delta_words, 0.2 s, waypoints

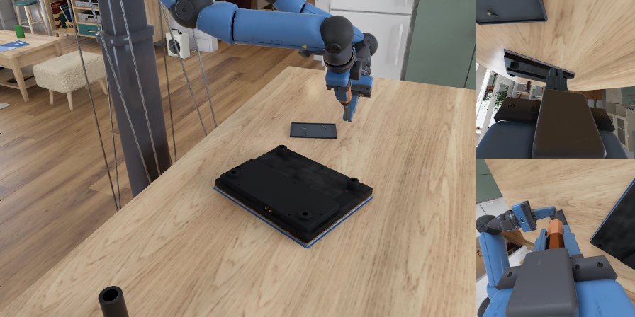R 257 414 996, 27 79 55, -33 62 -71, 31. L 304 541 1099, -28 75 -60, 91 0 -42, 2. Base. Camera 638, -2 52 85, 100 4 0

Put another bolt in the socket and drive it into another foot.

R left 2 up 6 near 3 tipnear 1 close 31 L right 0 tipaway 0 close 1 B500500500
